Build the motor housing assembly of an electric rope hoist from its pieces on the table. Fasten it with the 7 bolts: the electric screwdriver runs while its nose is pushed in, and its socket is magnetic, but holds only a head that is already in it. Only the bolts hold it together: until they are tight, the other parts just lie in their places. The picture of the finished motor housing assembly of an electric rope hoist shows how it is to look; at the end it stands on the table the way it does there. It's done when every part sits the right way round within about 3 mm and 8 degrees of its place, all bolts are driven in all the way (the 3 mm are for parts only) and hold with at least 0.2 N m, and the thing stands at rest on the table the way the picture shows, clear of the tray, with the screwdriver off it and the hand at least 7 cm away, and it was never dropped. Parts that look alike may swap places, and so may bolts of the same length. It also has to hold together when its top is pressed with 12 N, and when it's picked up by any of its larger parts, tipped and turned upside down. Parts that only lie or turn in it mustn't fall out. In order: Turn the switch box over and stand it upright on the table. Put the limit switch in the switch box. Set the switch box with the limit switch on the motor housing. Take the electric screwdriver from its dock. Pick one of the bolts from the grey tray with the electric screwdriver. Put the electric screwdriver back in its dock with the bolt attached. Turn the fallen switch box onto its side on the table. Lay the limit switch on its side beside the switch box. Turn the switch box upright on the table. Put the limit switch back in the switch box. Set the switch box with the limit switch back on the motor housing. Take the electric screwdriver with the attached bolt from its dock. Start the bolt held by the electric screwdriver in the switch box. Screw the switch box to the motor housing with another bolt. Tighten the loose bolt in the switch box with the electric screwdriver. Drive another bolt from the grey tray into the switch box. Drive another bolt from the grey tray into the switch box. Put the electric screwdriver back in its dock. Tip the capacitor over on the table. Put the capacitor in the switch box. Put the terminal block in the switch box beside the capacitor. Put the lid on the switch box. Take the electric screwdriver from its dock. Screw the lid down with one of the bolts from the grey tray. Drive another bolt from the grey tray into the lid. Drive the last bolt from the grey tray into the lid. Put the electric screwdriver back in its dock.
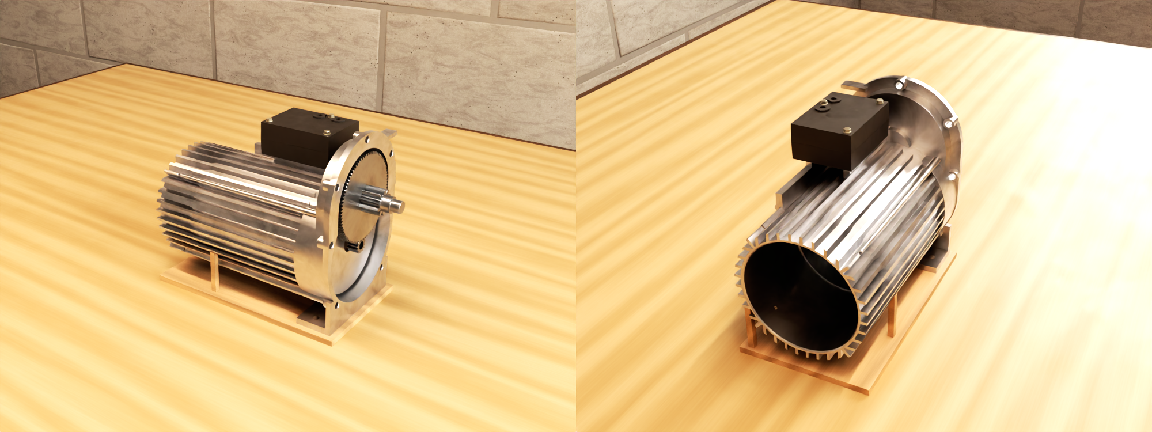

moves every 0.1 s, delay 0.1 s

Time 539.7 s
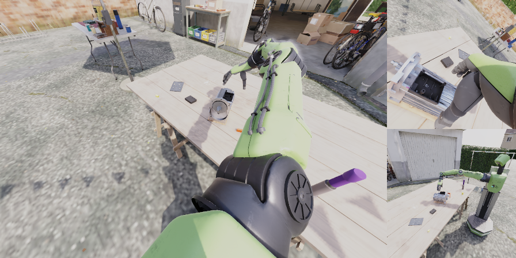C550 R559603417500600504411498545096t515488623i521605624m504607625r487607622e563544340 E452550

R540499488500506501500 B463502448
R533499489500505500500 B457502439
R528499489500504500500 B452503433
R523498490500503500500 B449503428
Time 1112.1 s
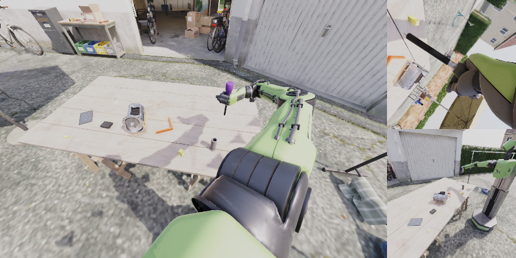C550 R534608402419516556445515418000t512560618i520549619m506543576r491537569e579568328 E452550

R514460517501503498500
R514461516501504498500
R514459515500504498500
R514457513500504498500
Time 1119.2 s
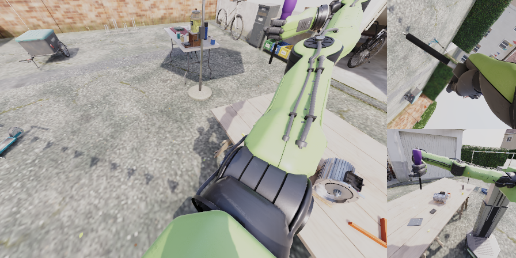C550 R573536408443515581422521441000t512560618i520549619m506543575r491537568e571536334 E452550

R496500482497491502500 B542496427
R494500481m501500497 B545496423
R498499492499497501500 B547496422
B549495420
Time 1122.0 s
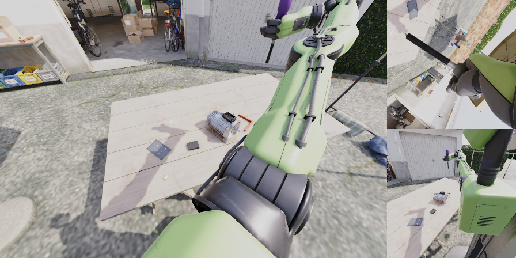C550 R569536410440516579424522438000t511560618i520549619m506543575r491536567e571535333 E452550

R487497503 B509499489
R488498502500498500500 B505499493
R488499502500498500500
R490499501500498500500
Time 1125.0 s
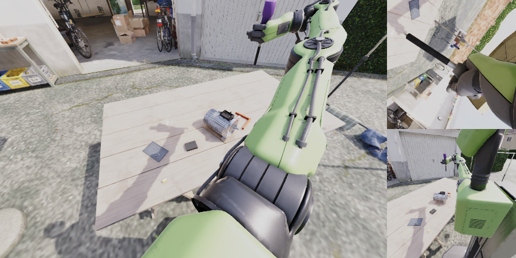C550 R559540414435516574429521433000t511560618i520549619m506544575r491536567e571536333 E452550

R499520498e499526499
R499513498e498520499
hold
hold
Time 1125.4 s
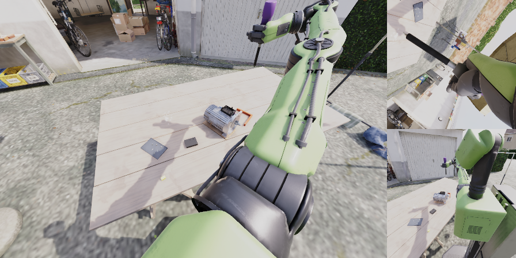C550 R559540414435516574429521433000t511560618i520549619m506544575r491536567e571536333 E452550

hold
hold
hold
hold
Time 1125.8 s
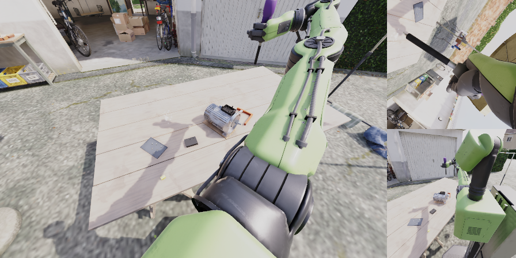C550 R559539414435516574429521433000t511560618i520549619m506544575r491536567e571536334 E452550

R499501500
R499507499
R500515499e500516500
R500522499e499525500
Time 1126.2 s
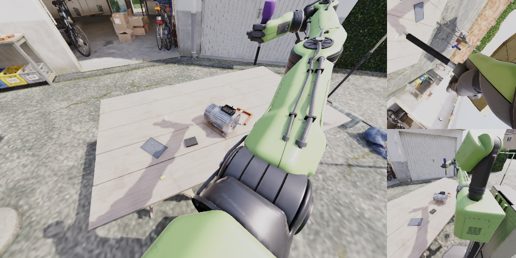C550 R559541414435516574429521433000t511560618i520549619m506544575r491536567e571536334 E452550

R499525499e499530500
R499525499e499530500
R499524498e499530499
R499519498e498527499
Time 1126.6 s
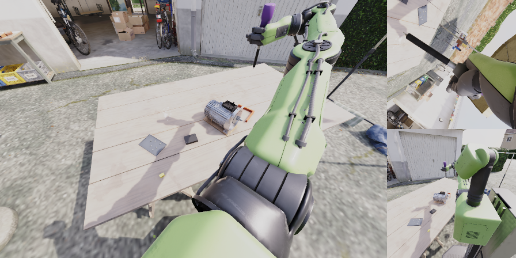C550 R559543414435516574429521433000t511560618i520549619m506544575r491536567e572537333 E452550

R499512498e498520499
hold
hold
hold
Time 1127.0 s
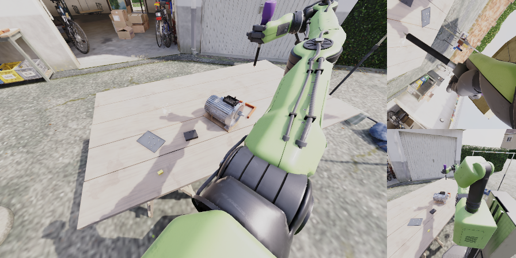C550 R559541414435516574429521433000t511560618i520549619m506544575r491536567e571536333 E452550

hold
hold
R500500500
R499502499
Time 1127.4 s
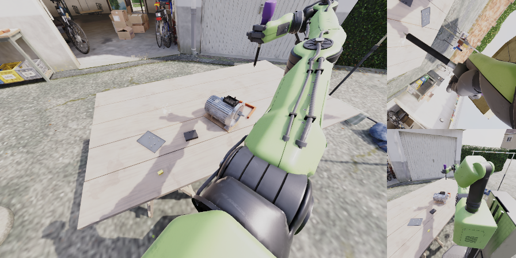C550 R559541414435516574429521433000t511560618i520549619m506544575r491536567e571536333 E452550

R499509499e500510500
R500517499e500519500
R500523499e500525500
R499525499e500527500
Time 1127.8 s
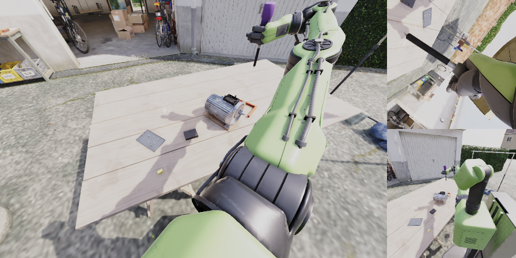C550 R559542414435516574429521433000t511560618i520549619m506544575r491536567e572537334 E452550

R499526499e499528500
R499523498e499527500
R499518498e499522500
R499510499
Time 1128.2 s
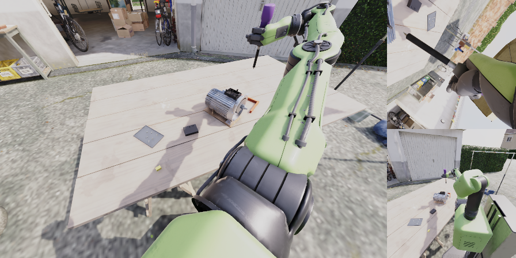C550 R559543414435516574429521433000t511560618i520549619m506544575r491536567e572537334 E452550

hold
R499498498
hold
hold
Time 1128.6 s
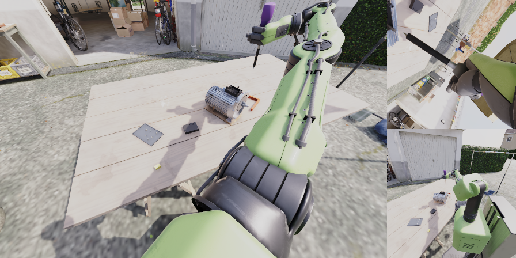C550 R559542414435516574429521433000t511560618i520549619m506544575r491536567e572537334 E452550

hold
R500500499
R500503499
R500510499e500511500
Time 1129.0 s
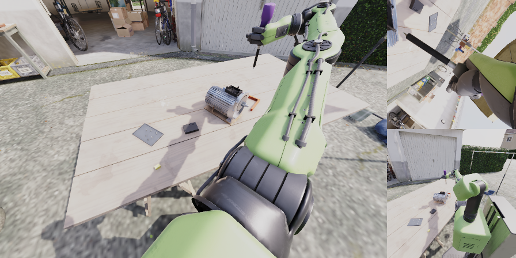C550 R559543414435516574429521433000t511560618i520549619m506544575r491536567e572537334 E452550

R499519499e500521500
R499524499e499526500
R499526499e499528500
R499526498e499529500
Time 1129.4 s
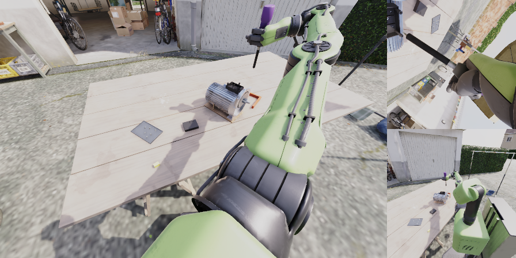C550 R559544414435516574429521433000t511560618i520549619m506544575r491536567e572538334 E452550

R499522498e499527500
R499516499e499521500
R499508499
hold
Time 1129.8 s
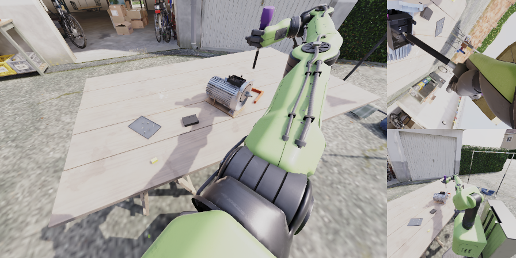C550 R559544414435516574429521433000t511560618i520549619m506544575r491536567e572538334 E452550

hold
hold
R500500499
hold
